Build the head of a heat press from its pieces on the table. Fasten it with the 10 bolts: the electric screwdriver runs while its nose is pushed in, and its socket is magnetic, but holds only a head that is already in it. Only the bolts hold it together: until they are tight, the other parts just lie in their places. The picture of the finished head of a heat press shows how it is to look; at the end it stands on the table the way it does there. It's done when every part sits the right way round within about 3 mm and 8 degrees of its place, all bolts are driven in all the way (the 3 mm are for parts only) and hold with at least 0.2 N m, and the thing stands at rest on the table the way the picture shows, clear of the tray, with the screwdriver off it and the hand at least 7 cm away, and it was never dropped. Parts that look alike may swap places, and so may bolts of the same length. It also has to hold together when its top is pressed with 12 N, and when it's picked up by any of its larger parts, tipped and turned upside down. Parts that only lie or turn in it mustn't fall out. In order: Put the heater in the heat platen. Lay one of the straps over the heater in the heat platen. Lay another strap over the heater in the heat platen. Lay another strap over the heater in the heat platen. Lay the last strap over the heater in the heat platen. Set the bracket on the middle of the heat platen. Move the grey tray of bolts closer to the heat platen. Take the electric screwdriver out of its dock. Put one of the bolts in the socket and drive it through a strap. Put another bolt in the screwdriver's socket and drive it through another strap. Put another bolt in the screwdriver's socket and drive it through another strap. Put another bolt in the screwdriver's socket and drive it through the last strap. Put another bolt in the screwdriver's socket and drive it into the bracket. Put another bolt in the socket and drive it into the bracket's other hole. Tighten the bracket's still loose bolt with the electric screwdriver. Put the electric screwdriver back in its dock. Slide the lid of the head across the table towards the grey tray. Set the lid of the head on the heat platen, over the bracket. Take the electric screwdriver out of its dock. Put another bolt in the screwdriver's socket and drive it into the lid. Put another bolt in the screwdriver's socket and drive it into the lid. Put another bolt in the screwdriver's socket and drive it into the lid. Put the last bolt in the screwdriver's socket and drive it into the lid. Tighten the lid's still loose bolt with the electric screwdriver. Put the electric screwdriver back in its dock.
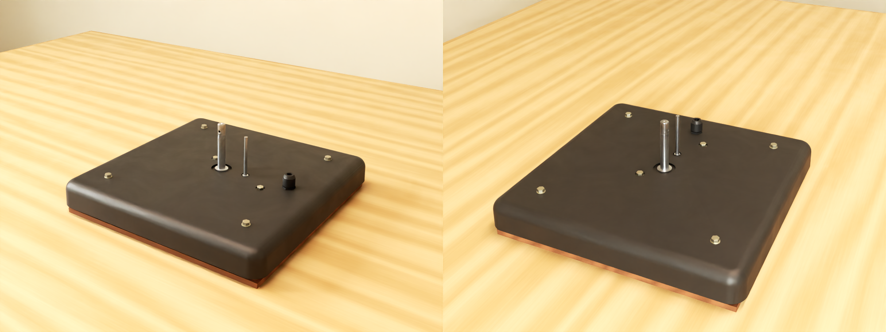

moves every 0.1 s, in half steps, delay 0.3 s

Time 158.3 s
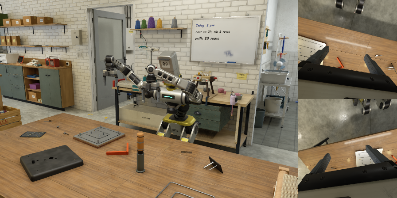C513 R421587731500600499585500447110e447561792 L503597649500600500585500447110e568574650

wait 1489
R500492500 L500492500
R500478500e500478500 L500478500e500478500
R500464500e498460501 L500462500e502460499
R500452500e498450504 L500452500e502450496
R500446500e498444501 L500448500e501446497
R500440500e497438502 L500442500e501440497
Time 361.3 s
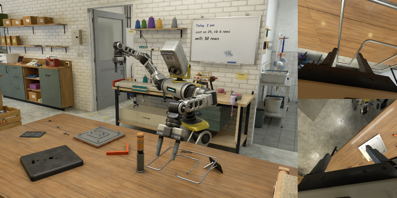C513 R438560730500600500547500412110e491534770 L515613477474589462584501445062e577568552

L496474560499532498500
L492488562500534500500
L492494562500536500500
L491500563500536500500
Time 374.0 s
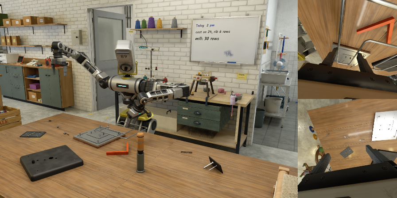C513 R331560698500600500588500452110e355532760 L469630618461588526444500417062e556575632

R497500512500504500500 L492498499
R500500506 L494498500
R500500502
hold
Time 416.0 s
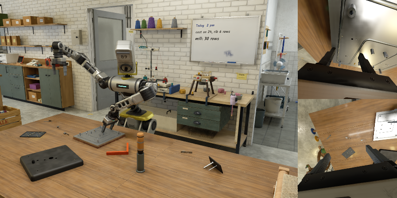C513 R330560702500600500586500449110e355534763 L422657662464589529439501421072e497576612

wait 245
E498501
E483502
E456506
E423510
E393513
E372516
E362517
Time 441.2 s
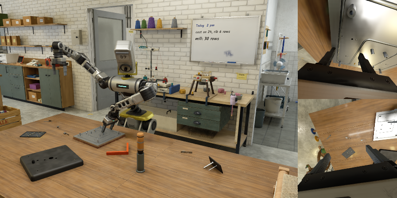C513 R330560702500600500586500449110e355534763 L422657661464588529439501421072e498576612

E366517
E382515
E410511
E445507
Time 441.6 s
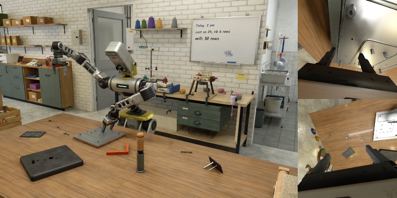C513 R330560702500600500586500449110e355534763 L422657661464588529439501421072e498576612

hold
hold
hold
hold
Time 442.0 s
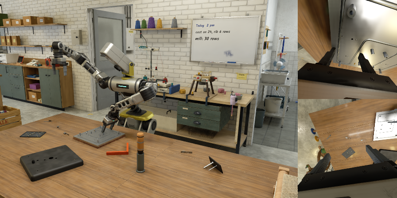C513 R330560702500600500586500449110e355534763 L422657661464588529439501421072e498576612

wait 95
R500500500500500500495
R496510503500504500500e499498506 L501496498
R490526506500508500486e502498514 L504484495
R481546513500514500500e508500521 L506468496
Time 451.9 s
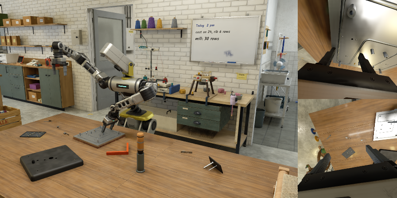C513 R330560702500600500586500449110e355534763 L422657661464588529439501421072e498576612

R471564519500520500489e501512525 L506458496500500500505
R465576523500524500500 L504450495
R462584524500528500488 L504444497500500500497
R461586526500528500500 L503448499
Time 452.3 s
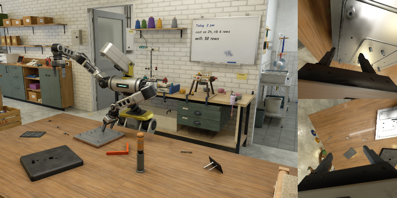C513 R328566703500600500583500444095e355534766 L423654661464588529439501421072e499573612

R464586525500528500489 L502462501
R464584525500528500500e487542523 L499480502
R466582526500526500488 L500492500
R465582528499526502500
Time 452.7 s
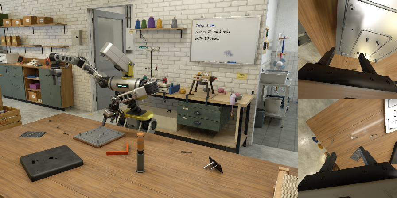C513 R319584709501600500569499428072e352542772 L424642660464589529439501420074e504567613

R465584528499528502489
R463584527500528500500e492534512
R461582526500528500489
R462582524500528500500
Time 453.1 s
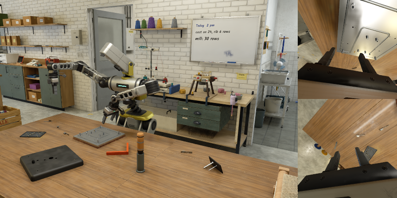C513 R311603715500600499553499415049e349552777 L424639660464589529439501421074e505566613

R463584522500528500500
R462586524500528500500
R461584526499526502500
R463580527499526502500
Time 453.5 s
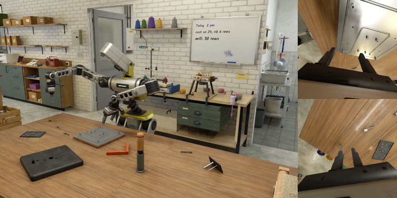C513 R303622720501600499533498406027e346560778 L424639660464589529439501421074e505566613

R467576524500526500500
R474562518500520500500
R481544513502514501500
R489524508501510503500
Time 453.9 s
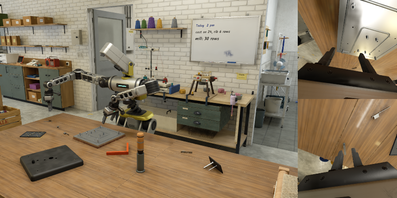C513 R295640726500600498513498401027e344569777 L424639660464589529439501421074e505566613

R496510505
R499500502500500500500
hold
hold
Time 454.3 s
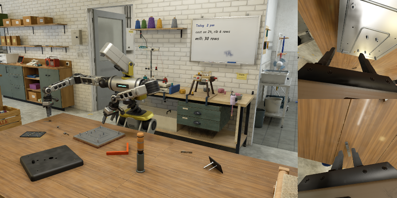C513 R290651729500600498500498400027e342578777 L424639660464589529439501421074e505566613

hold
hold
hold
hold
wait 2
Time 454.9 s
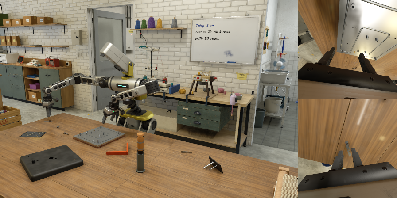C513 R290651730500600498500498400027e342578777 L424639660464589529439501421074e505566613

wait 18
R500504500500500500497
R501518498500500500507
R503534499
R502542501
R502540501
R503532499
R501524498500500500503
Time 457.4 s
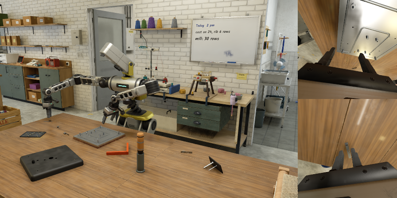C513 R290654729500600498500498400024e342581776 L424639660464589529439501421074e505566613

R500514500
R500504500500500500494
hold
R501498498500500500479
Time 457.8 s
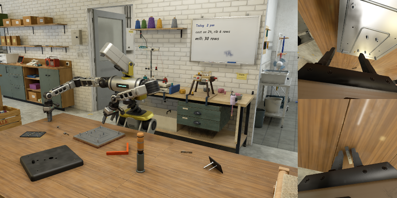C513 R291662729500600498500498400027e342586776 L424639660464589529439501421074e505566613

hold
hold
hold
hold
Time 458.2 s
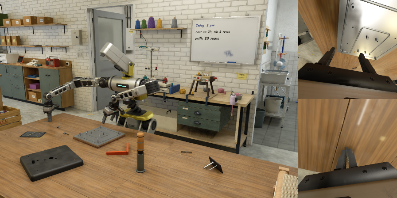C513 R291663729500600498500498400008e342586776 L424639660464589529439501421074e505566613

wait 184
R500488500 L506498492
R500468500 L517496479
R508452493500498500500 L535492463e554498503
R521444479500494500500 L551488449
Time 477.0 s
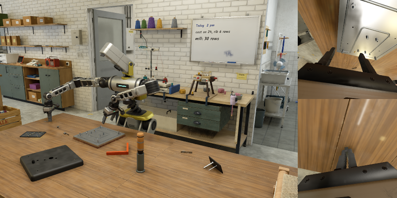C513 R291663729500600498500498400007e342586776 L424639660464589529439501421074e505566613

R542454462500490500500 L562486439
R564472444500484500500 L567486434
R575486434500480500500 L566484431
R577492430501480498500 L565486429e578510531
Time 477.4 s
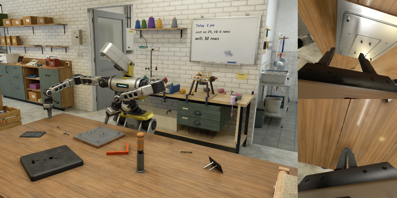C513 R292655728500600498501498400007e342578777 L430638654464588529439501421074e516566614

R576494432501482498500e496582489 L563486428
R576494434500482500500 L561486432e558510532
R577494435500480500500 L561486436
R578496433500480500500 L560486438
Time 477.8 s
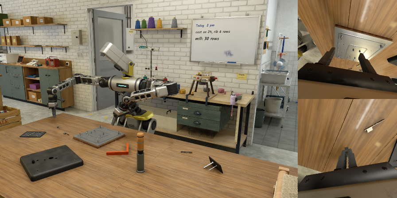C513 R309649713500600499516499401007e342581776 L446634637463588529439501421074e537570620

R579500431500480500500 L551492449
R579500431500480500500 L533492463
R580500434501480498500e497542432 L519496478
R578500433499480497500e495522431
